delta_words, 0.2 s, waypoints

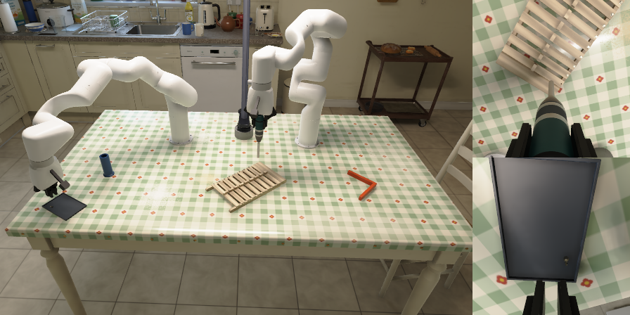R -707 811 952, -16 98 9, -46 1 -89, 11. L 99 629 1170, 0 100 0, -95 0 31, 34. Camera 891, 0 57 82, 100 -1 0

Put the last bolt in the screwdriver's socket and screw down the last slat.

R left 20 down 15 near 5 tipaway 2 cw 2 tipleft 5 L up 1 tipright 1 close 34
